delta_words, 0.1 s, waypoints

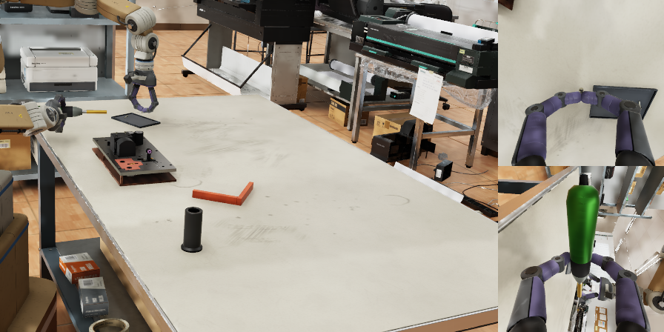R -526 606 2125, 3 16 99, -3 -99 16, 27, tips 0 -22 145, 0 21 146. L -299 633 2282, 1 100 1, -84 0 55, 0, tips 0 7 129, 0 -6 130. Base. Camera 1457, 3 33 94, 100 -8 0

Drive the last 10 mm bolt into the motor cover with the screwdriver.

R right 0 close 15t500528487i500462481 L left 23 up 5 near 44 cw 17 tipleft 1 open 1t500498498i500504498 B500500500
